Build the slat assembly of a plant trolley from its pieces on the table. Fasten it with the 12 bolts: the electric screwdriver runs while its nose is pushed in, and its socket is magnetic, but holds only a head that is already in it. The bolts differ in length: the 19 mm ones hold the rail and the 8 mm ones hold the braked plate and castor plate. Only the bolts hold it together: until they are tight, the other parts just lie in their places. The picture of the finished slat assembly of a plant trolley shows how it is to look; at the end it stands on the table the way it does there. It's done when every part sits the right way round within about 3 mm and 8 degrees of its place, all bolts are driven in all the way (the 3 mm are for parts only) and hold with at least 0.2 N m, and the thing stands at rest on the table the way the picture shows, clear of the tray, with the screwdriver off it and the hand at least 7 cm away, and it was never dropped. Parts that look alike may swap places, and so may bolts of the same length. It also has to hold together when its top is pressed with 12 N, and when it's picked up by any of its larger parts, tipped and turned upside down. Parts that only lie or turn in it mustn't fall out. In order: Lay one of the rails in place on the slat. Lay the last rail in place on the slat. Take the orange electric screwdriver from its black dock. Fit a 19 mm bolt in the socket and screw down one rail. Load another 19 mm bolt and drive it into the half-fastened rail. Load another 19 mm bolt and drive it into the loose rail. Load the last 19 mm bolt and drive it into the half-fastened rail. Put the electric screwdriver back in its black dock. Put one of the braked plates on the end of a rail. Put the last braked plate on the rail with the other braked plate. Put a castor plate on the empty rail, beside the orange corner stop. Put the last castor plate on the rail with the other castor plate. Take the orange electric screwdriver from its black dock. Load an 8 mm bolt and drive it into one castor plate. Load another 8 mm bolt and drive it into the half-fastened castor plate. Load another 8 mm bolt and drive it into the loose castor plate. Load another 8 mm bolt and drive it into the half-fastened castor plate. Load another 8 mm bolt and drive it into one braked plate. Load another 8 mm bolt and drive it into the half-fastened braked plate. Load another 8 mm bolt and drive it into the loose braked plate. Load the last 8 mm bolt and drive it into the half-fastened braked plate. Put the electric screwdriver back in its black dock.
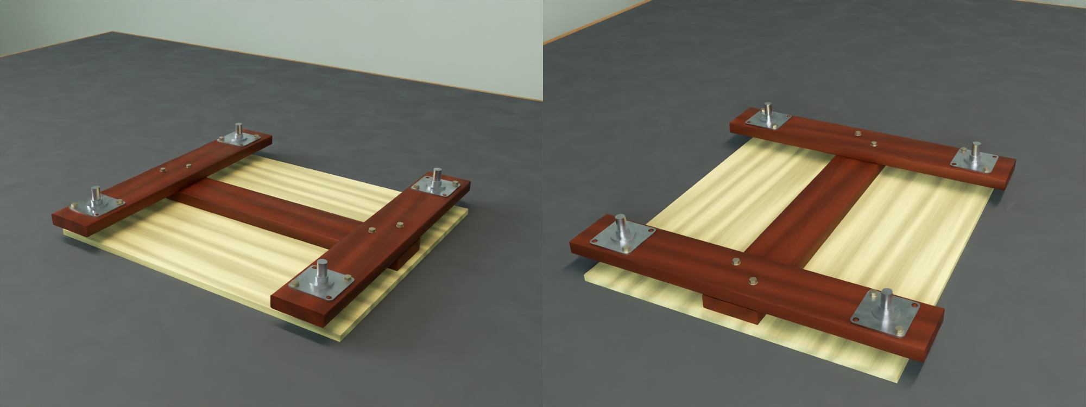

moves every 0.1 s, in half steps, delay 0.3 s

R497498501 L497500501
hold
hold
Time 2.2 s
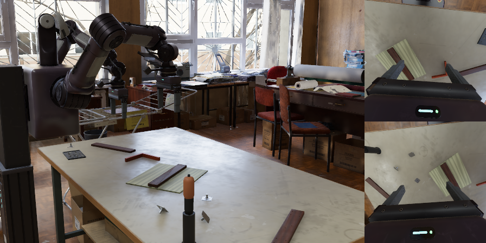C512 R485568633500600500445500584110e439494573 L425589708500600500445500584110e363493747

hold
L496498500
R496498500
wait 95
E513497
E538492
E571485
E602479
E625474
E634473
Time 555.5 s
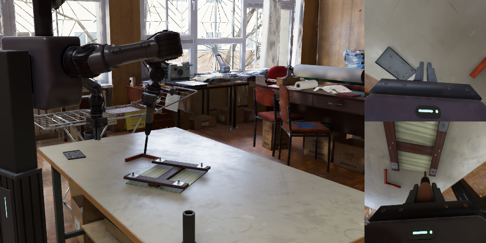C512 R461591688482598511476507403034e485506607 L378640790500600501592501462008e328526759

R471524587515524541500 L420528449498554501500e426522486
R474520580512522538500 L428526453499550498500e432522484
R477522568510518535500 L435530460499546498500
R483516552507514527500 L452530470500534500500e470516489
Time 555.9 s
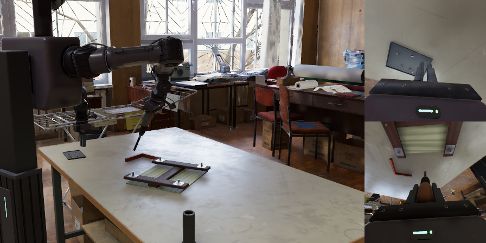C512 R455598708458586528456507411034e487512615 L361646780500600500569501427008e310527759

R488508535506510518500 L470528482500522500500e486520490
R493502517504506509500 L483524490500512500500
R498500504502502503500 L494516495
L499508496
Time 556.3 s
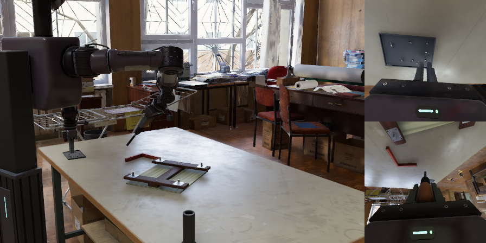C512 R451603722444573539444500417034e488519623 L348653772500600500544500410008e297530756

hold
hold
hold
hold
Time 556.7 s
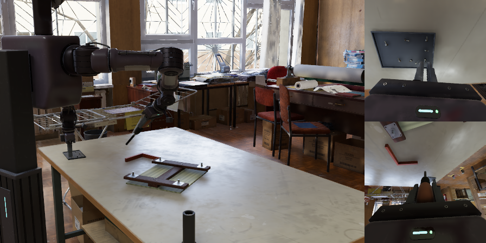C512 R450604723442571540443500418034e488521625 L347656772500600500540500409008e297533755

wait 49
L499502498
L499506498500498500500
L500510497500496500500
L502512499
L502508499
L499502498
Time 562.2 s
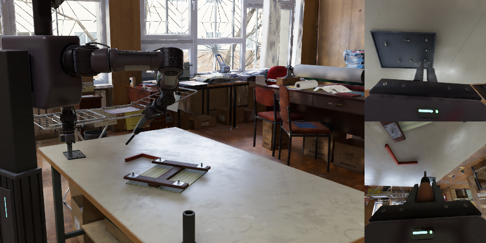C512 R450604723442571540443500418034e488521625 L347657772500600500541500409008e297533755

hold
hold
hold
hold
hold
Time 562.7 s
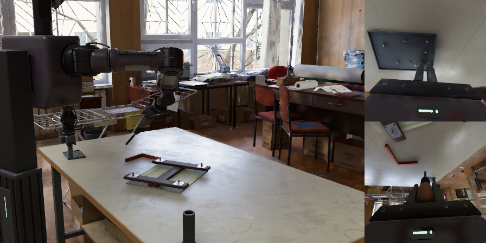C512 R450604723442571540443500418034e488521625 L347659772500600500542500409008e298534755

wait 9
L497500495
hold
hold
hold
hold
hold
hold
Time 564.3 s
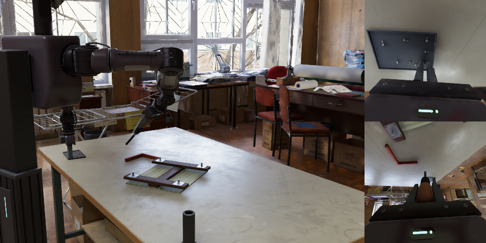C512 R450604723442571540443500418034e488521625 L347659772500600500542500409008e298534755

L499498498500500500492
hold
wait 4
L499500498
hold
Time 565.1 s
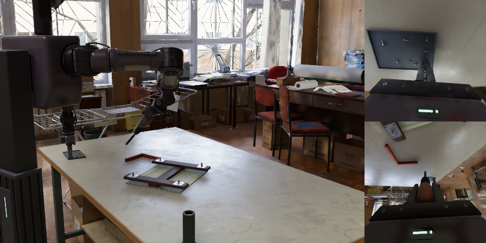C512 R450604723442571540443500418034e488521625 L347659771500600500542500409002e298534755

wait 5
L499496498
L499492498
L500482497
L508472494499504498500
L523468491498510497500
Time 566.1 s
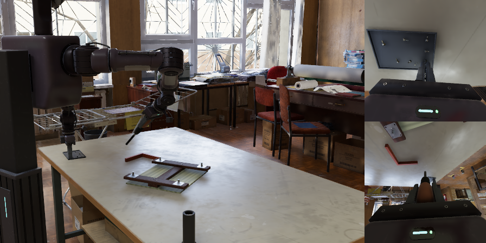C512 R450604723442571540443500418034e488521625 L347659772500600500542500409002e298534755

L542468483497518492500
L562472473494526487500
L580478470491532484500
L592484467493536483500
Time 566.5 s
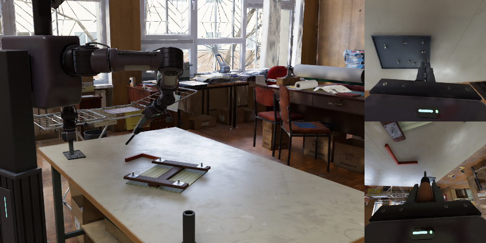C512 R450604723442571540443500418034e488521625 L349654771502600499539499408002e297532755

L596484466493538480500
L597484463495538479500
R498496497 L597482460497538478500
L596482459498538477500
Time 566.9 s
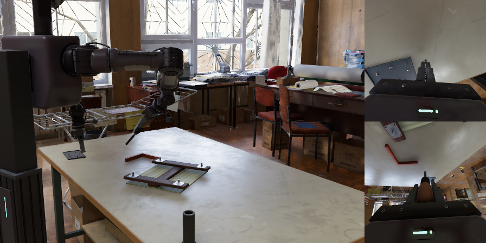C512 R450604723442571540443500418034e488521625 L369649764513599491511490401002e302532757

L594484460498536477500
L594484463499536474500
L595482464500536473500e556504502
L591480465501534474500
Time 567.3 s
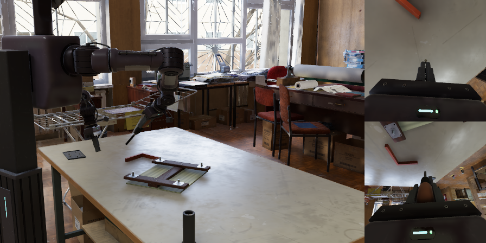C512 R450604723442571540443500418034e488521624 L391645755526595483480488403002e312533758

L584478467503530476500
L572476471502524482500
L554476476501516487500
L538478481501510492500
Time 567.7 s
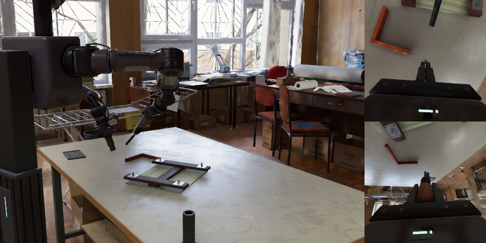C512 R450604723442571540443500418034e488521624 L410642748537590475455494411002e323534759

L518484487
L504488492
hold
L497498500
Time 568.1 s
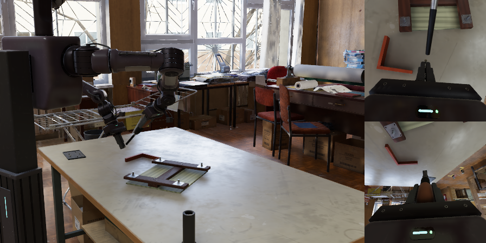C512 R450604723442571540443500418034e488521624 L424637743542586471443500418002e331535758

hold
hold
hold
hold
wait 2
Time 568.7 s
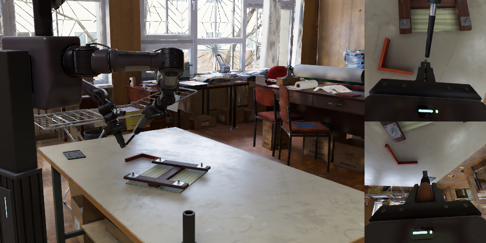C512 R450604723442571540443500418034e488521624 L424636742542586471443500418002e331534758

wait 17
L499498498
L501494494
L506488491
L505486494
L501490494
L501496494
L502498496
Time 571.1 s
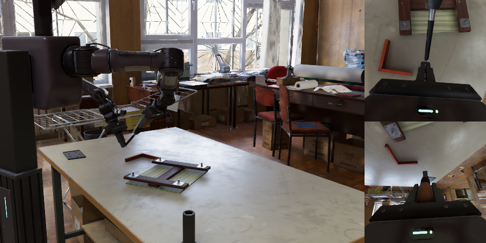C512 R450604723442571540443500418034e488521624 L425635741542586471443500418002e332534758

L502496499
L500496500
L498494501
L497492500
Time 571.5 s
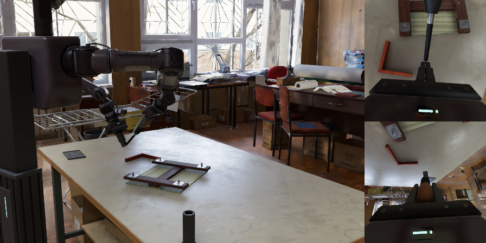C512 R451604723443571540442500418034e488521624 L426634741542586471443500418002e332533758

L496494498
L497496495
hold
R497498500502498499500 L499498496
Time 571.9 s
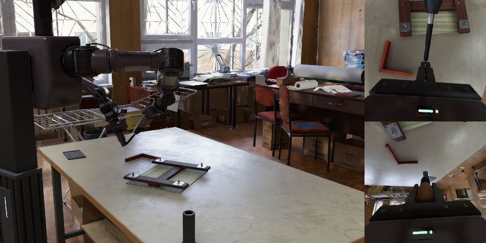C512 R450603723442571541442500418034e488521624 L426633741542586471443500418002e332533758

R497498500510490493500 L502498496
R496498501518480487500 L503498498
R494498499522474487500 L502498499
R494498499524472485500 L502496499
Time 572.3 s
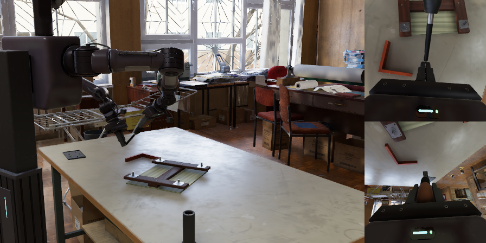C512 R451603723442571540444501417034e488521624 L426634740542586471443500418002e332533758

R493496500524472485500 L500494500
R493496500522472487500 L499492496
R493498497522472487500
R494498499524472485500 L502494496
